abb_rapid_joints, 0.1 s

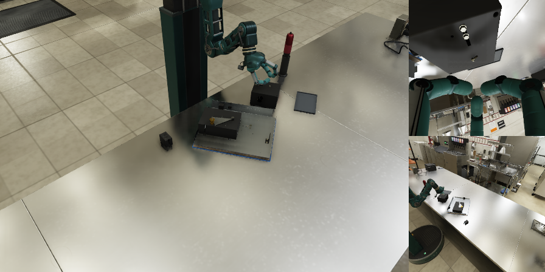R joints 4 0 136 -10 -110 -75, 455 27 125, 59 44 -68, 4 82 57, 15, tips 0 -16 136, 13 8 136, -14 8 137. Torso joints 621. Base. Camera 1154 -1002 932, -54 48 -69, 67 74 0
MoveAbsJ [3.8,0.2,136.3,-10.1,-109.7,-75.3], vmax, fine, tool0;
g_MoveTo 15.4;
Set_thumb [0.0,-16.3,136.5];
Set_index [13.4,7.7,136.2];
Set_middle [-14.1,8.2,136.8];
Set_torso [621.5];
Set_base [0.0,0.0,0.0];

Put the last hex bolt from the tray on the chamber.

MoveAbsJ [2.1,3.7,134.0,-13.7,-109.3,-92.4], vmax, fine, tool0;
g_MoveTo 15.1;
Set_thumb [0.0,-16.3,136.4];
Set_index [13.7,7.6,136.4];
Set_middle [-13.8,8.1,136.4];
